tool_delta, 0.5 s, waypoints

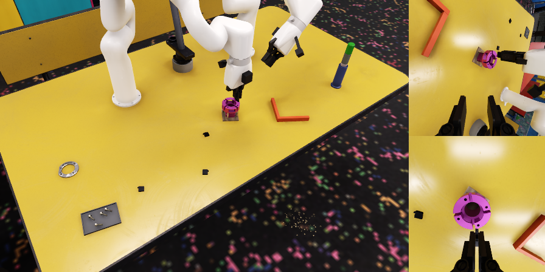R 132 779 968, 3 100 3, 80 -4 60, 4. L 268 725 1118, -59 71 -39, -58 -71 -41, 31. Camera 1674, 0 73 69, 100 -1 0

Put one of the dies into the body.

R498495520505500479496 L500500500500500499500
